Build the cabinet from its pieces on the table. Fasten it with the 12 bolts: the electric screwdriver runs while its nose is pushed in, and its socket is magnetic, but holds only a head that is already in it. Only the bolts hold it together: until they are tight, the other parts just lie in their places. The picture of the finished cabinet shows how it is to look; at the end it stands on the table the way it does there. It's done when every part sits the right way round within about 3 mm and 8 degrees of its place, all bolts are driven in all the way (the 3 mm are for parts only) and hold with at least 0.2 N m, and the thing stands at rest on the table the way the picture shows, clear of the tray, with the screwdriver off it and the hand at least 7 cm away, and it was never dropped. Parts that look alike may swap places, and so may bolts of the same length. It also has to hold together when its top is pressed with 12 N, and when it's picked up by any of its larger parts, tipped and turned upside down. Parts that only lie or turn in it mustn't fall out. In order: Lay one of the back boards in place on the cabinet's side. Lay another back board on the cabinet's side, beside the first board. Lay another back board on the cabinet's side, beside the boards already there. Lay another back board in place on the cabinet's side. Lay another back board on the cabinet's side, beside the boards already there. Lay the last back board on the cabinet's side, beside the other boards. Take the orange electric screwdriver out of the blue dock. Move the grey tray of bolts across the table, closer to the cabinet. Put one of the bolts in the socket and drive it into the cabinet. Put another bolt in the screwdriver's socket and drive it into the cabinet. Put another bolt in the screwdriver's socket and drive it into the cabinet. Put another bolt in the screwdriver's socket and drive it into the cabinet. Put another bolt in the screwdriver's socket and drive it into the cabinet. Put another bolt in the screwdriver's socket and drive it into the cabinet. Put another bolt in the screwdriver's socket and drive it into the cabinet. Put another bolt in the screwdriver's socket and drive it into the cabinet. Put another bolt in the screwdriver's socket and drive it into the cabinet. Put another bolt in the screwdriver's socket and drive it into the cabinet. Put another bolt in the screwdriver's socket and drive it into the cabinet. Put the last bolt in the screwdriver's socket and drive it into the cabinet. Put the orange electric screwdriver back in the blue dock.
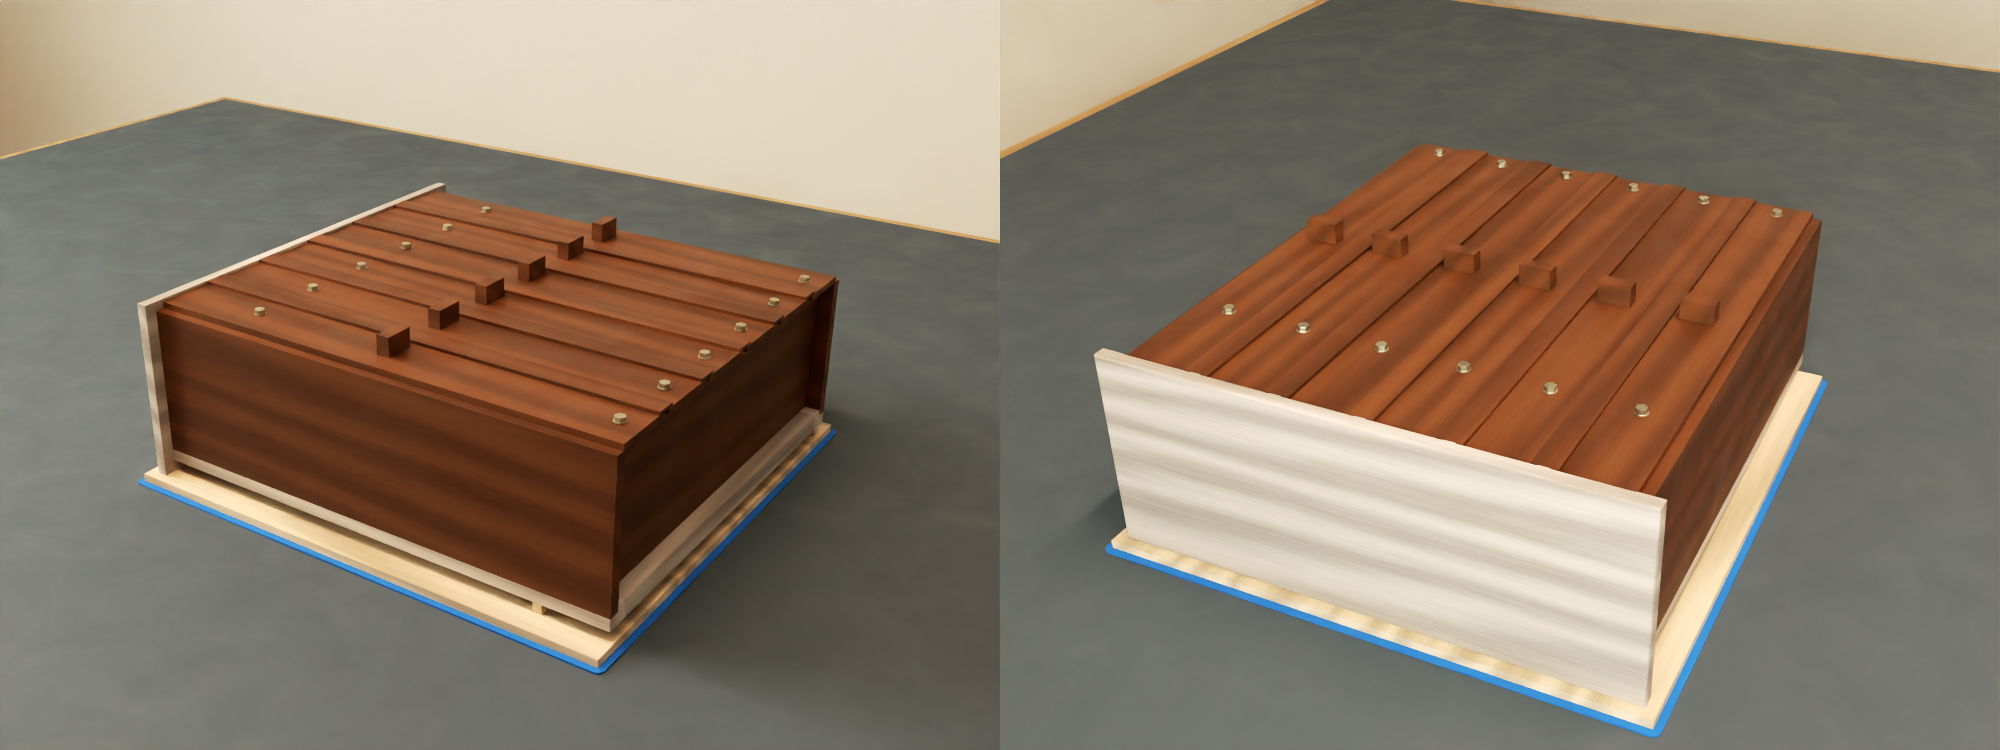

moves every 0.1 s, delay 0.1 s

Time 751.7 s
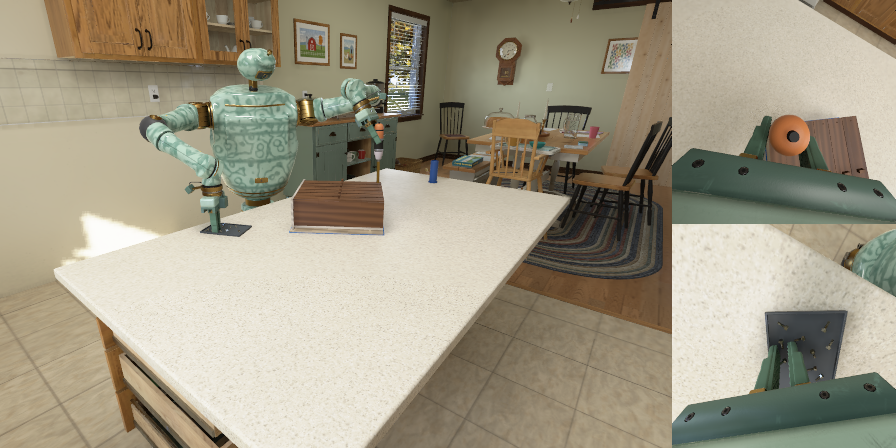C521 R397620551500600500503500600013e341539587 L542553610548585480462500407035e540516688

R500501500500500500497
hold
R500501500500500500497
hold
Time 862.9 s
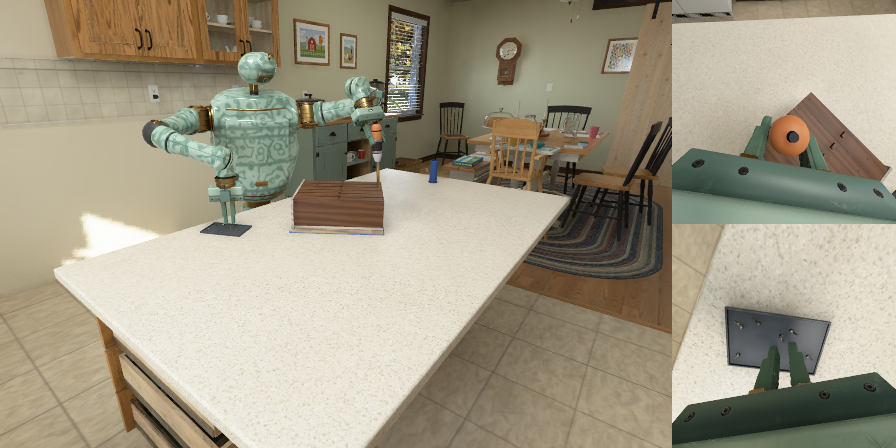C521 R407615556500600500599500513014e343543585 L538551586531584456415504447035e539520679

L506500500500500504500
L503500500
hold
L500500501
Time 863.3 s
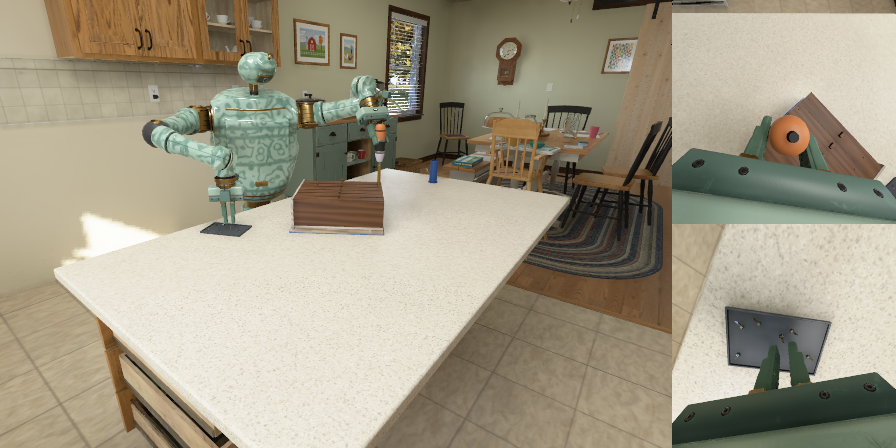C521 R407615556500600500599500513014e343543585 L540551586528585456415501447035e539521680

hold
hold
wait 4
L499500501
L499499500
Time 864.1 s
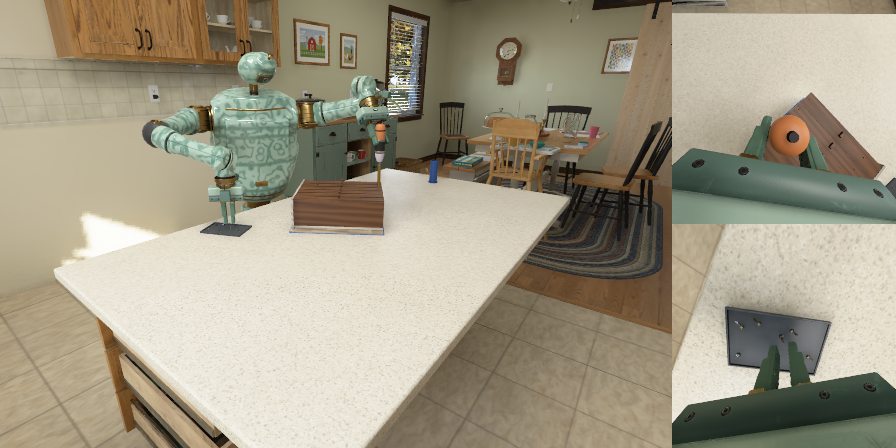C521 R407615556500600500599500513014e343543585 L540551586528585456415501447035e539521680

L499499499
hold
L499499499
hold
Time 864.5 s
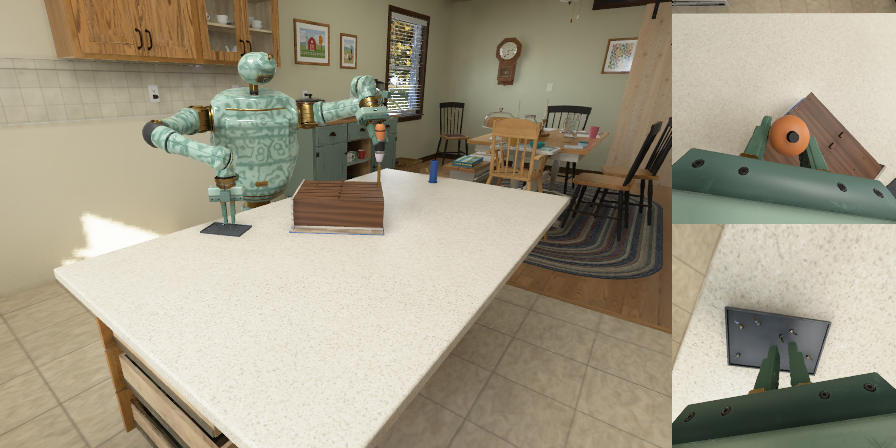C521 R407615556500600500599500513014e343543585 L540551586529585456415502447035e539521679

L499499501
L500499502
L500499503
L500499503
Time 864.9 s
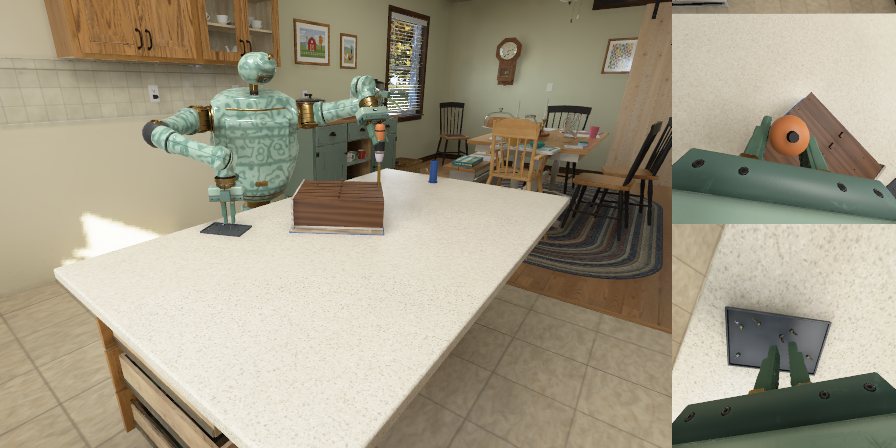C521 R407615556500600500599500513014e343543585 L540551586528585456415501447035e539521680

L500500503
hold
hold
L500500501
